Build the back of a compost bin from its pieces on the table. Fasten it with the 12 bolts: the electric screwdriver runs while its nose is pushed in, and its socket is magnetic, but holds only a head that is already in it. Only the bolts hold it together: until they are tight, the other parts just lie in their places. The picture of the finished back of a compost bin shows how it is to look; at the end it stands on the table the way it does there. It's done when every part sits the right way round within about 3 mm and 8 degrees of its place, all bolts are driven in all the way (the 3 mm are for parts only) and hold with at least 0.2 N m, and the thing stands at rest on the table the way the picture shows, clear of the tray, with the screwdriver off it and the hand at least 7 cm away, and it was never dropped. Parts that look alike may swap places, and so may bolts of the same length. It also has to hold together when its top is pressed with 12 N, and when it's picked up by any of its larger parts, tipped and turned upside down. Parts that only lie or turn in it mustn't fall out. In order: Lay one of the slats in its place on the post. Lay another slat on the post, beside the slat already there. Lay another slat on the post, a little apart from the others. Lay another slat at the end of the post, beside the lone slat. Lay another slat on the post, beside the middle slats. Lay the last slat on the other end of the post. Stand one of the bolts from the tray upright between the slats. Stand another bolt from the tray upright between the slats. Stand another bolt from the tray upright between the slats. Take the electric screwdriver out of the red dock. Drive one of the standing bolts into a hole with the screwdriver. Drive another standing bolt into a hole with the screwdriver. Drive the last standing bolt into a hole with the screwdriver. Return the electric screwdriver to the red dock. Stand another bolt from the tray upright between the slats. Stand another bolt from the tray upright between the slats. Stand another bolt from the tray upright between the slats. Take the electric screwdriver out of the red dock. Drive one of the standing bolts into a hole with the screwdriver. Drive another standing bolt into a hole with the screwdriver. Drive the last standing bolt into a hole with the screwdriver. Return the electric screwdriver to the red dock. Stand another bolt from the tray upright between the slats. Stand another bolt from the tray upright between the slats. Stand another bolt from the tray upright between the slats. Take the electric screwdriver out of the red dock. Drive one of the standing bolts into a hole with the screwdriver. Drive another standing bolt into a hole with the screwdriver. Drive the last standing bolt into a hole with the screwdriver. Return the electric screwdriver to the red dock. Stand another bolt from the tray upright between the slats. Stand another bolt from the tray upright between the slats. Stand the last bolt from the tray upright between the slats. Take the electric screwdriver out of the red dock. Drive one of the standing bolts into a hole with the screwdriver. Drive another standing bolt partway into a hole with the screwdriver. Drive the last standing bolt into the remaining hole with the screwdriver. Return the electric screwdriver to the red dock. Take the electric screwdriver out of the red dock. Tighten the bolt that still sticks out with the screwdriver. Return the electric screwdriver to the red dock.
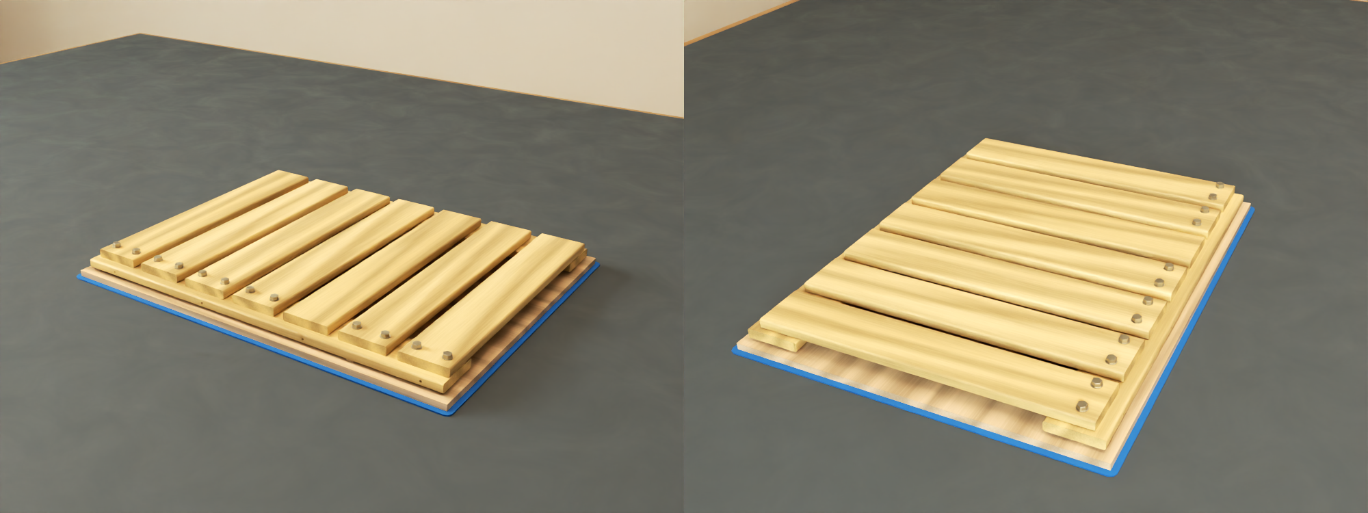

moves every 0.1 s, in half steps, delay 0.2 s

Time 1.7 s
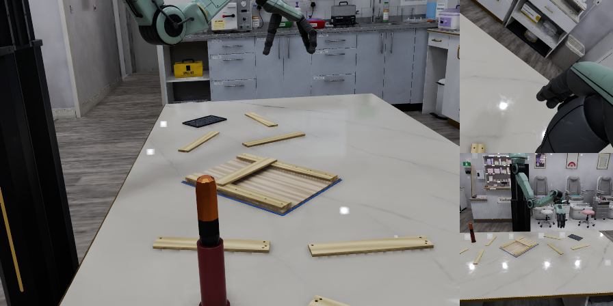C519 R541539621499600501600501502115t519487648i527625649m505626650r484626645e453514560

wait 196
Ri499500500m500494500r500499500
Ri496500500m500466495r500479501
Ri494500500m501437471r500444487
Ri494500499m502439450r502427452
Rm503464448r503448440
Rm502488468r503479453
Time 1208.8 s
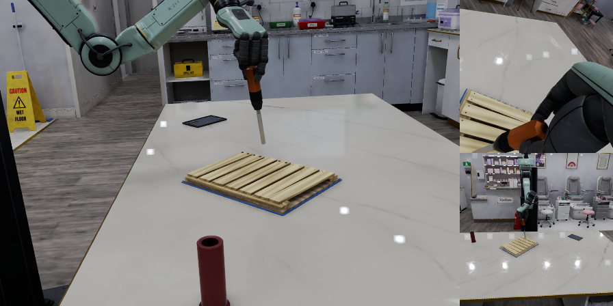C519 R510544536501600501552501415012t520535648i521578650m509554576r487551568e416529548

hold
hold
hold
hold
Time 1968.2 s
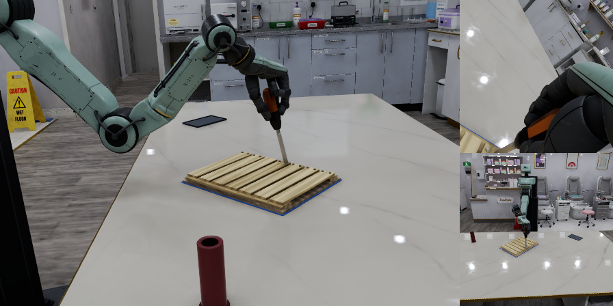C519 R521570543520598499573486567020t519535648i530572650m507575649r487550569e428575529

Rr499502499
hold
hold
hold
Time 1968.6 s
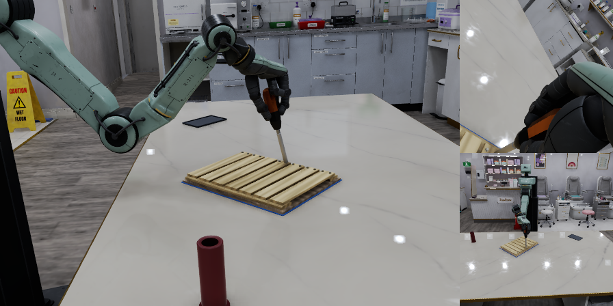C519 R521570543520598499573486567020t519535648i530572650m507575649r486552568e428575529

hold
hold
hold
hold
hold
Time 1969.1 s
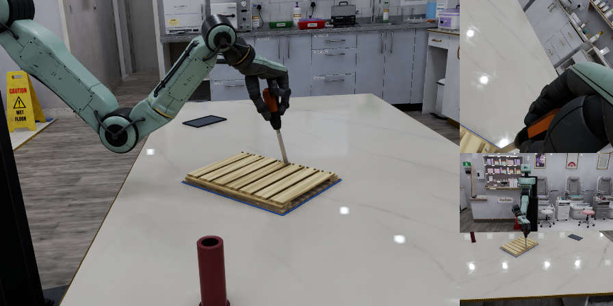C519 R521570543520598499573486567020t519535648i530572650m507575649r486552568e428575529

hold
Rt503539484
hold
hold
hold
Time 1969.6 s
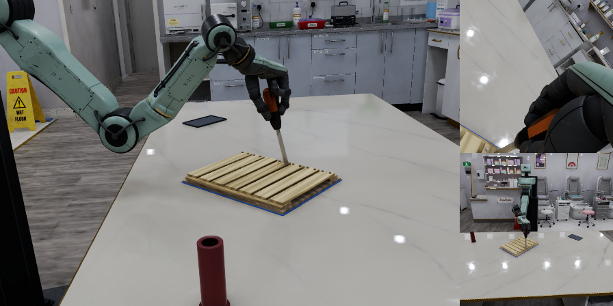C519 R521570543520598499573486567020t519535648i530572650m507575649r486552568e428575529

hold
hold
R503500500501500502500
R506498501501500504500
R510498500499500508500
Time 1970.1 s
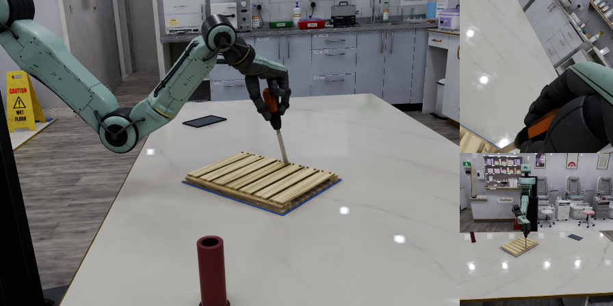C519 R521570543520598499573486567020t519535648i530572649m507575649r486552568e428574529

R513496500499500508500
R511496502500500507500
R511496502500500507500
R511494502499500508500t503538484
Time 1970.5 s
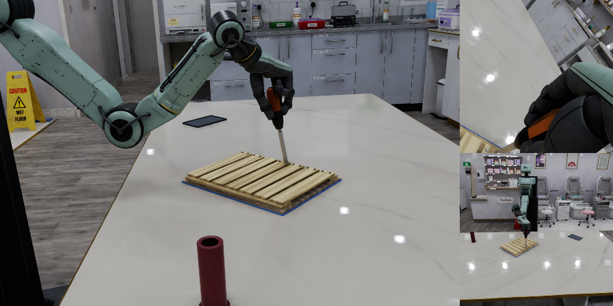C519 R523570543514599499574490567020t519535648i530572649m507575649r486552568e432571529

R511496502499500508500
R513496500499500506500
R510496500499500506500
R510496500500500507500
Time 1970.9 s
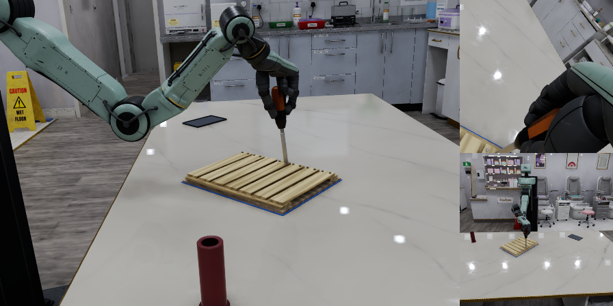C519 R526570543508600499574495567020t519535648i530572649m507575650r486552568e436567529

R511496502500500507500
R511496502499500508500
R508496501498500507500
R507496500499500506500
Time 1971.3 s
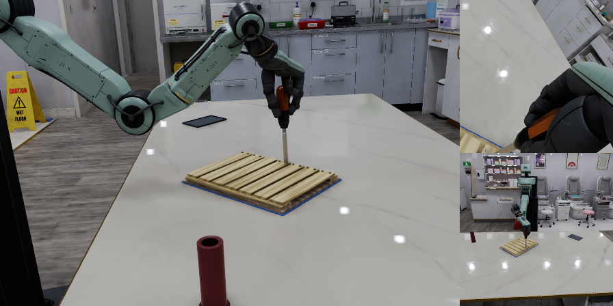C519 R528569544501600498574500567020t518535648i530572649m507575650r486552568e440562529

hold
hold
hold
hold
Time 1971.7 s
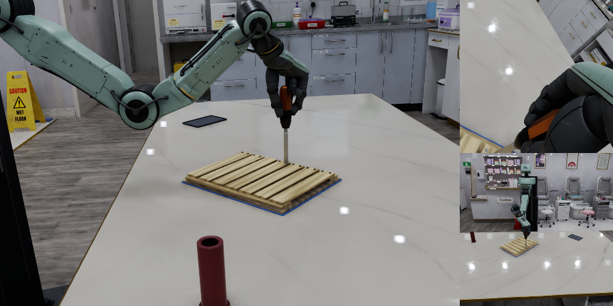C519 R529569543498600498574502567020t518535648i530572649m507575650r486552568e441560529

R500496500m500479490
hold
hold
hold
hold
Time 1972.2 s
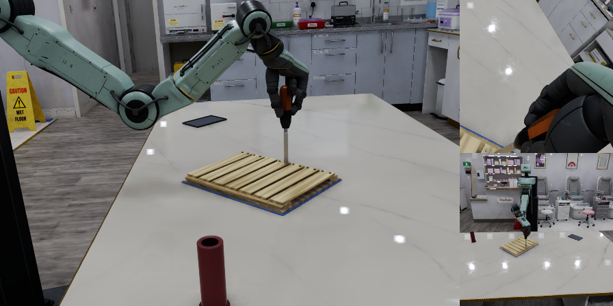C519 R529569543499600498574502567020t518535648i530572649m509575650r486552568e441560529

hold
hold
Rt504539484
hold
Rt505539484
hold
hold
hold
hold
Ri497481493
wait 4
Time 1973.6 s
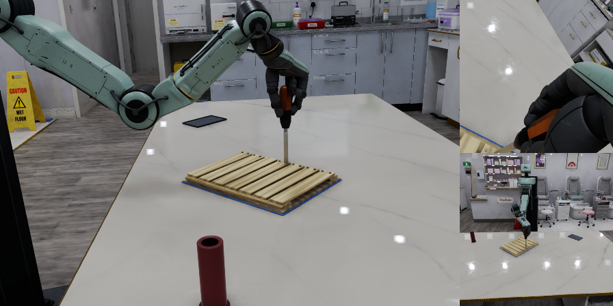C519 R529569544499600498574502567020t518535648i530572650m509575650r486552568e441560529

hold
hold
Rt505539484
hold
hold
hold
Rt506539484
hold
Ri497481492
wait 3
